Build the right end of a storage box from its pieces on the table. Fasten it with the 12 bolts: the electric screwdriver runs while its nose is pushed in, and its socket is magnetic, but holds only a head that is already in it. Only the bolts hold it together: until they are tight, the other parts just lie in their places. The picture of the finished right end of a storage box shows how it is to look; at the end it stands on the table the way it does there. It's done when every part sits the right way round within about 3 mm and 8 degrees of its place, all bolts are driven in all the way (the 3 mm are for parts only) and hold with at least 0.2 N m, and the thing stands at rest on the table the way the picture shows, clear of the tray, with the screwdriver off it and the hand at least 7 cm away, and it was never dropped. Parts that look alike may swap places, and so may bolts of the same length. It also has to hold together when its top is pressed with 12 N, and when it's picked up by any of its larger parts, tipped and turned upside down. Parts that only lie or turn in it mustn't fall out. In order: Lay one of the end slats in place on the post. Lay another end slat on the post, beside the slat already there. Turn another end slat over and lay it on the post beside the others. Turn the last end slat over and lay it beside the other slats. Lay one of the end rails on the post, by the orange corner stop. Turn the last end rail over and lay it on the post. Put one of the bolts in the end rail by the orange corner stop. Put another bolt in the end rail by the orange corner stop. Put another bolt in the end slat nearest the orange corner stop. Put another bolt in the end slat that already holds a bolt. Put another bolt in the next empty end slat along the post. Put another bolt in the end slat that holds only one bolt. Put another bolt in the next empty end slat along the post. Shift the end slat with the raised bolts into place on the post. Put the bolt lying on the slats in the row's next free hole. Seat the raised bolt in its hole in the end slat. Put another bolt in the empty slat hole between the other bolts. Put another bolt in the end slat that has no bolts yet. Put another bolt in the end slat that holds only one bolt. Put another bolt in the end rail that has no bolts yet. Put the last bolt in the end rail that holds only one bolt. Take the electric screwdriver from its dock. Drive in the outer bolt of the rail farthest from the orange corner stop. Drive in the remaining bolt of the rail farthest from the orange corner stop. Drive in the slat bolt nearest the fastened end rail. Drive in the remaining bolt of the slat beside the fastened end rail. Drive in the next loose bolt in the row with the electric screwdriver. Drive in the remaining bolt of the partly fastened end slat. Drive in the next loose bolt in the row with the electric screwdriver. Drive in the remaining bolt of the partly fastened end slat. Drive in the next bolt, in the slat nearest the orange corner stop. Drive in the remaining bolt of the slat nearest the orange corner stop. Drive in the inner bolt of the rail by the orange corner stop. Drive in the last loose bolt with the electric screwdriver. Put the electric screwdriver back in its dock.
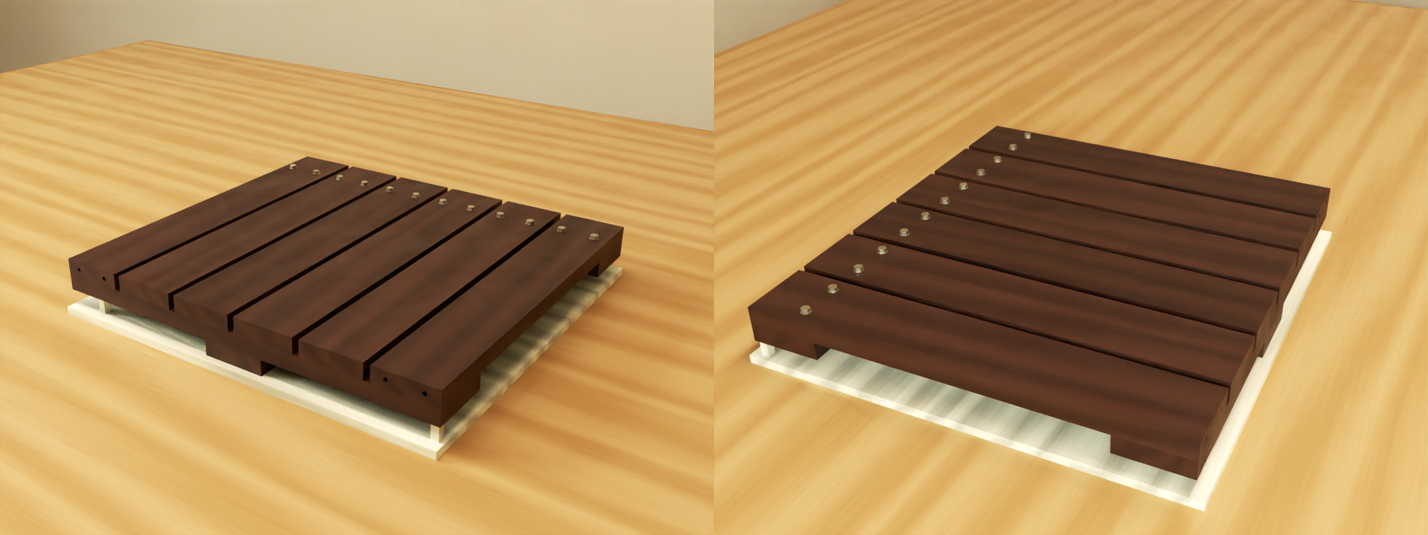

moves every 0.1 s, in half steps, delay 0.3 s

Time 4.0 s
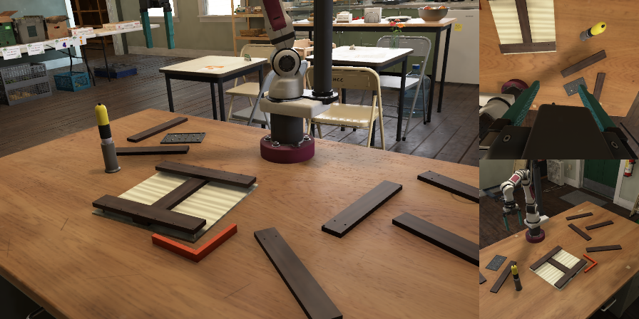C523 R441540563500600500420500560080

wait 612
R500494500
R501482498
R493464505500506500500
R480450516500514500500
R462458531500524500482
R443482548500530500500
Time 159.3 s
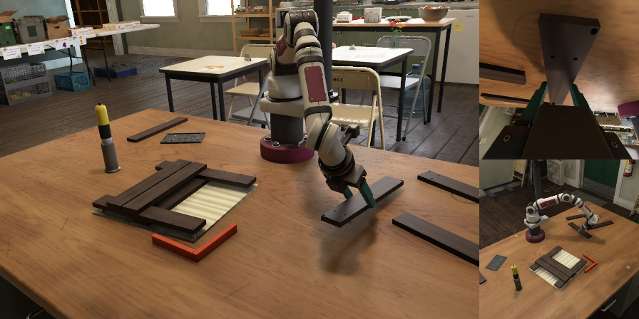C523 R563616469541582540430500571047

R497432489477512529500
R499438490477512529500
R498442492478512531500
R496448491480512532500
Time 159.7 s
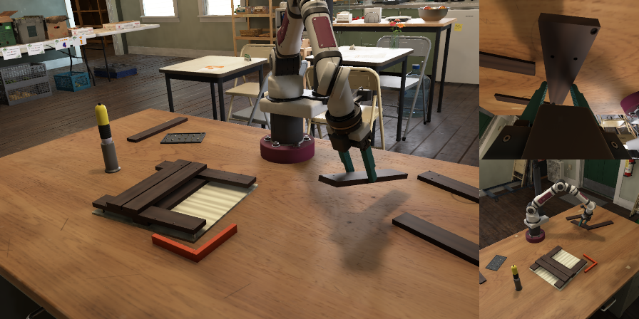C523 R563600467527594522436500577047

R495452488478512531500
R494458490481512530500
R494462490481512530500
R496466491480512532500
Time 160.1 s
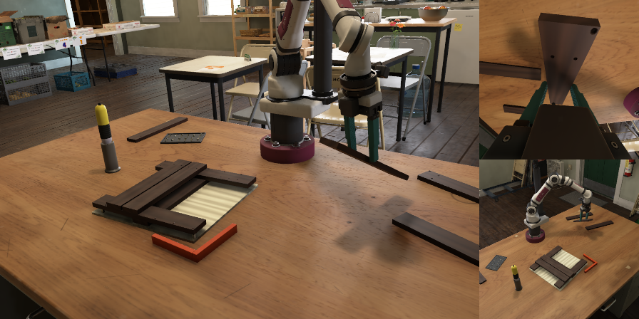C523 R562589465507600505443499582047

R495470493481512533500
R497474494481512533500
R497478494483512534500
R495484493483512534500
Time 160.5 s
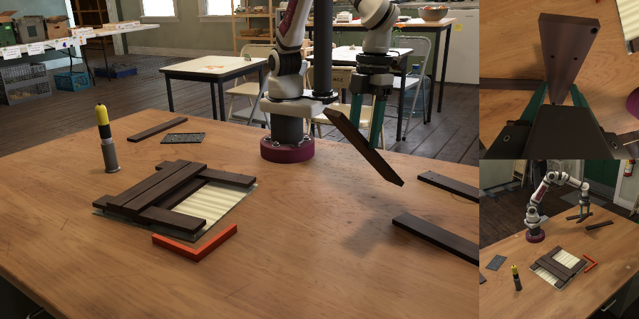C523 R561581463484598491451500587047

R495490493485512535500
R495498493485512535500
R496502495485512535500
R496510495486512533500
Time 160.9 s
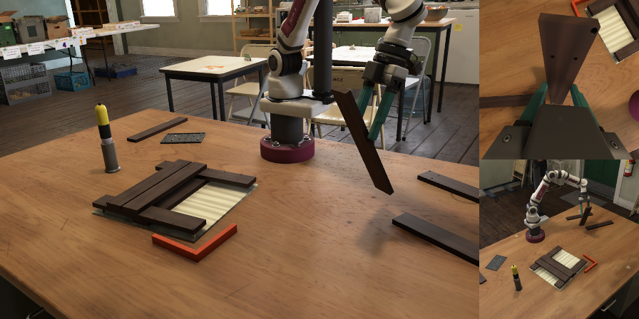C523 R560577462460590482459500591047

R496518495489512533500
R496530495491510529500
R497534496492506523500
R501530498495504513500
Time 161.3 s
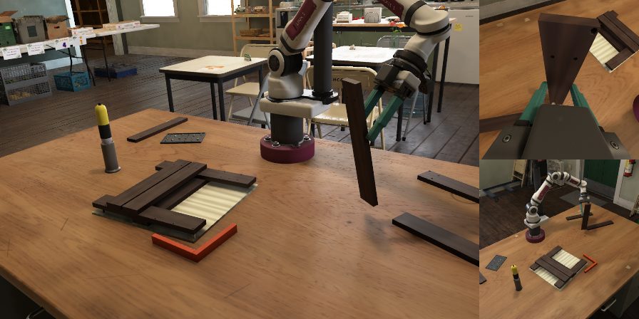C523 R559578461437575478467500594047

R500520500
R500510500
R500504500
hold
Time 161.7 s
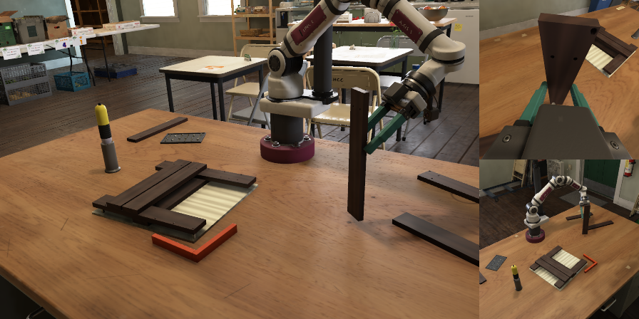C523 R559584460426564478472500596047

hold
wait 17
R502504501
R501508503
R501508503
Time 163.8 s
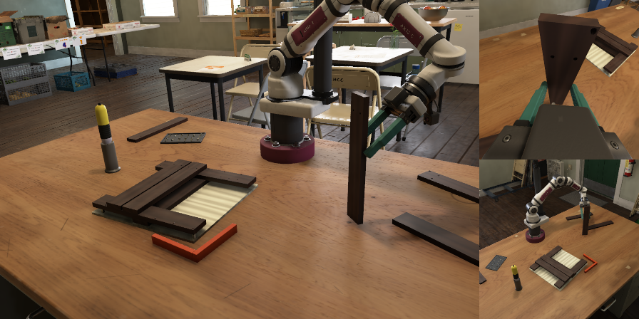C523 R559585460427565478472500596047

R500506500
hold
hold
R500502500
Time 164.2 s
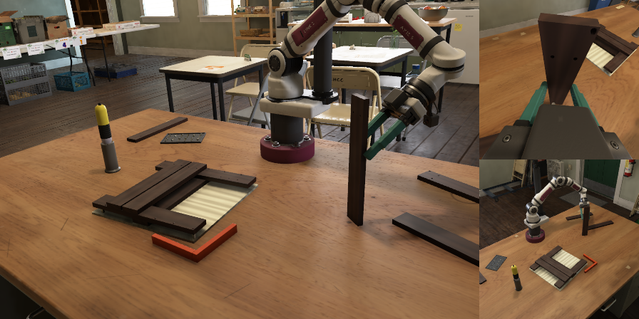C523 R559587461427564478472500596047

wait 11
R500502500500500500523
hold
hold
hold
hold
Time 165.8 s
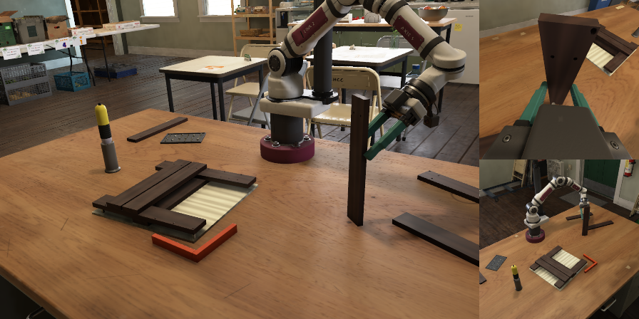C523 R559587461426564478472500596060

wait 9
R498496499501500494500
R498490499504500484500
R498484499507500474500
R497478501510500466500
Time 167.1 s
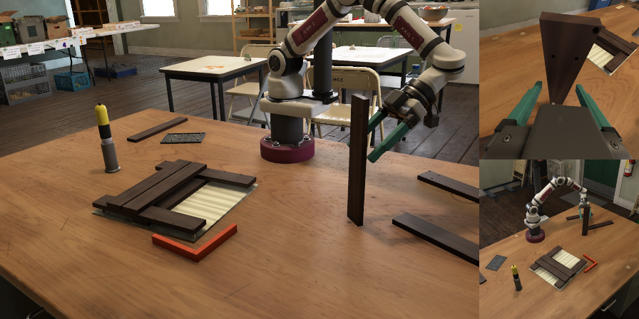C523 R559587461427565479472500596070

R496476500510500462500
R497478498513500461500
R497480498513500461500
R497482498513500461500
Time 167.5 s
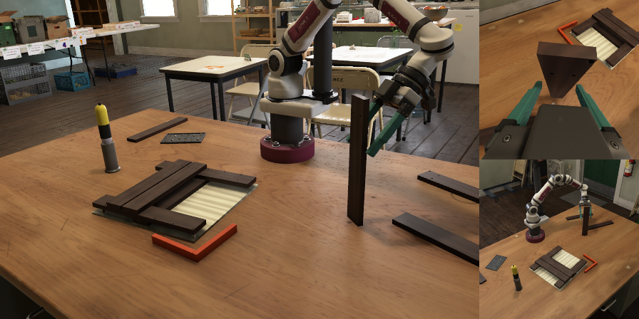C523 R558583460444581483471500596070

R497484498511500460500
R497488498511500460500
R496492500513500461500
R496494500513500461500
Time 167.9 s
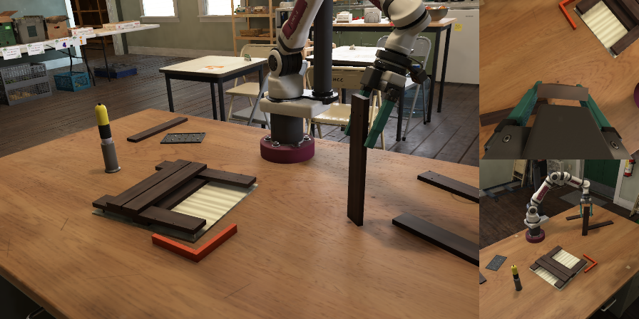C523 R557579460468594490471500596070

R497496498513500461500
R497498498513500461500
R497502498512500463500
R497504498512500463500
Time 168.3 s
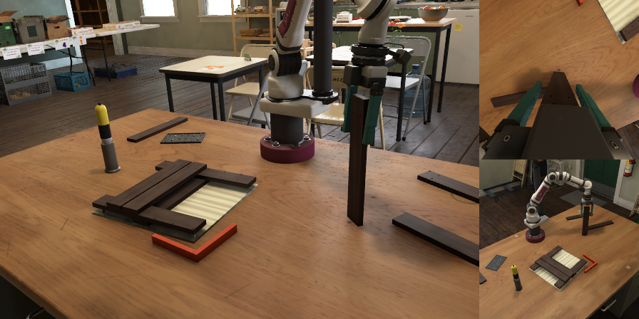C523 R557578460496600499471500596070

R497508498513500461500
R497510498511500460500
R498512499511500460500
R497514501513500461500
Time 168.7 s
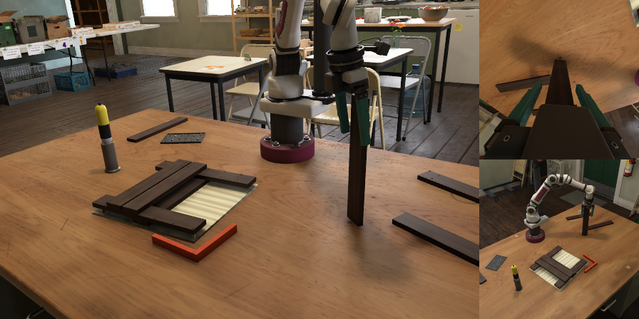C523 R556578459523597507471500596070

R497518501513500461500
R497522498512500463500
R496528500512500463500
R496530500511502460500
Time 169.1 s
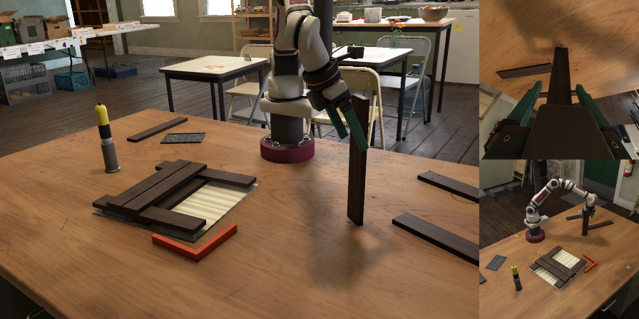C523 R555581459549586515471500596070

R496530500511502460500
R497530498512500463500
R497524498512500463500
R496518500510500462500
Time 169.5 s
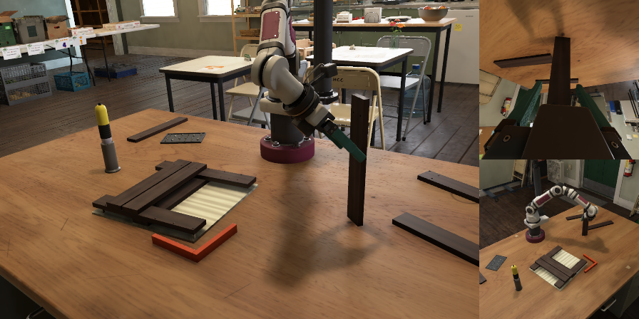C523 R554587459570568521472500596070

R496512500511500460500
R497508501513500461500
R497504501513500461500
R497502501513502461500
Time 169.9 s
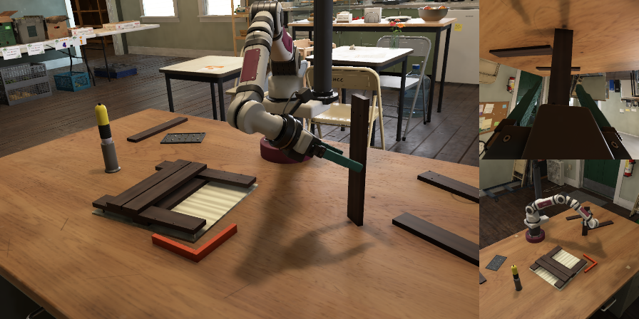C523 R554591459586545526471500596070

R497502498511502460500
R497504498512500463500
R497504498509500468500
R497502498506500476500
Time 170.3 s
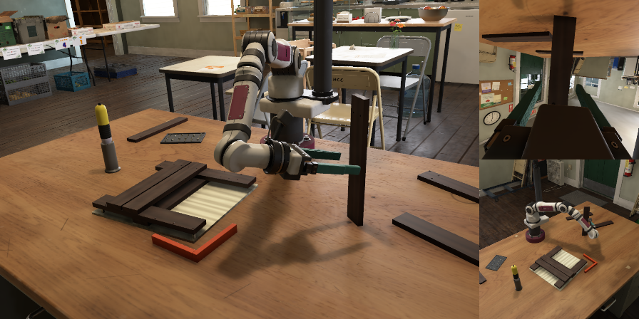C523 R553592459594518528471500596070

hold
R500500500502502497500
hold
hold
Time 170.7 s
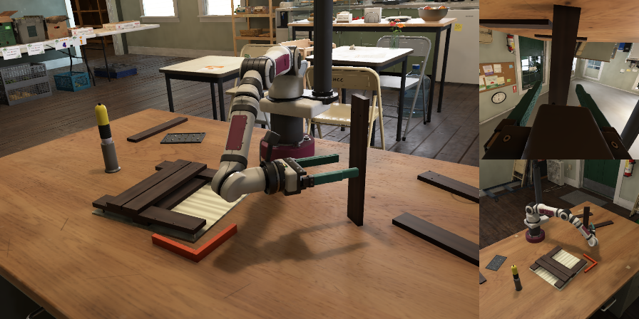C523 R552592458596500529471500596070

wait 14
R502500501
R509498505500498500500
R518498508500498500492
R527498508
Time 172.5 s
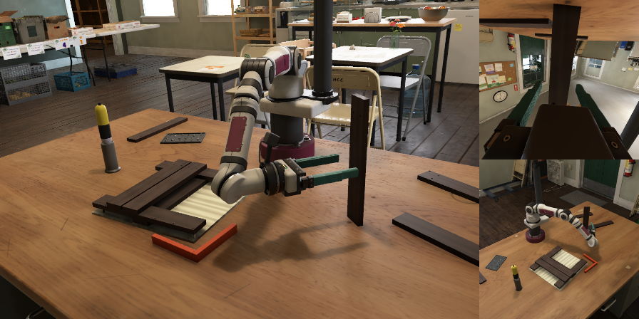C523 R552592458596500528472500596070

R527498508
R521500507
R513500505
hold
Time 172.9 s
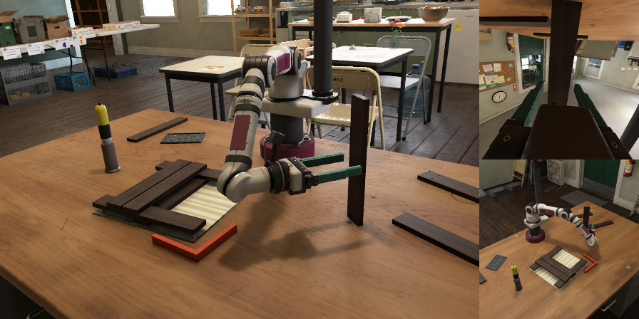C523 R556592460596500529471500596062

hold
R500500500500500500460
R500500500500500500460
R500500500500500500460
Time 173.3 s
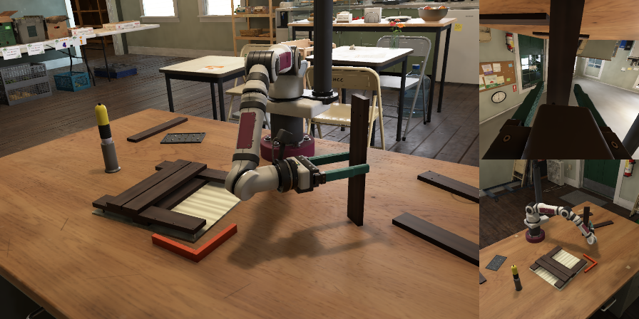C523 R559592461596500529471500596062

R500500500500500500460
R500500500500500500490
R500500500500500500490
R500500500500500500490
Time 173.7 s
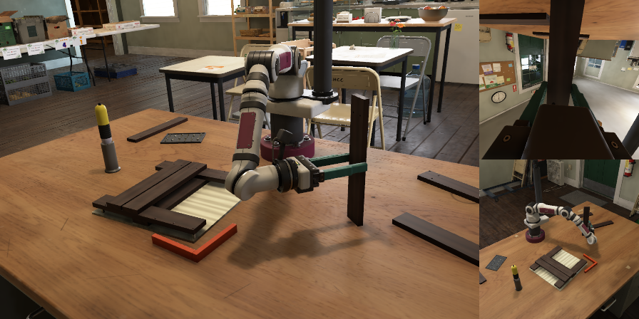C523 R559592461596500529471500596047

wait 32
R500496500
R497486501501498503500
R487472507499496506500
R469462515497492514500
R452460521495488522500
R440466526493484528500
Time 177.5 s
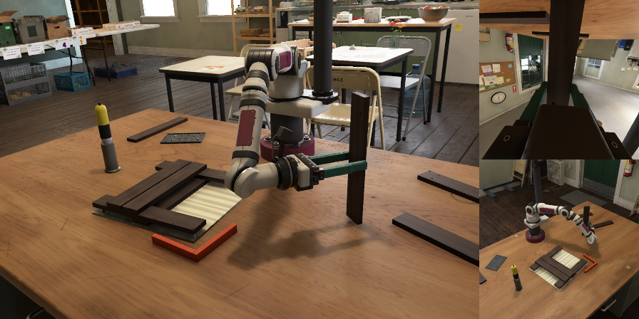C523 R558589461595502530470499595047

R434476527491482532500
R432486528491480532500
R429492529491480532500
R427498528490480531500
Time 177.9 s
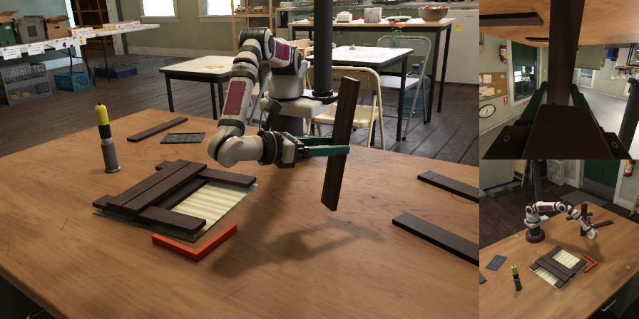C523 R546582466590521538462498592047

R425504527489480533500
R425508527487480532500
R423512528487480532500
R424518526485480531500
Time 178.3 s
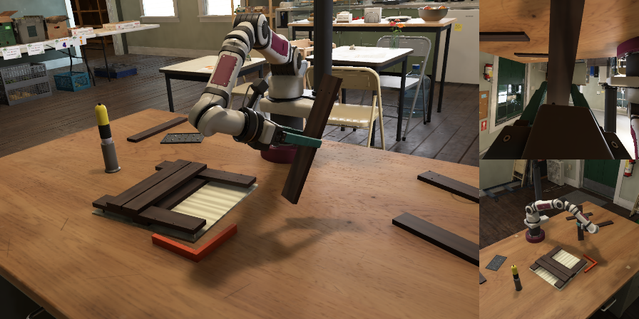C523 R532582472577543546451495587047

R424522526485480531500
R425524527485480531500
R425526527483480530500
R424526526482480529500
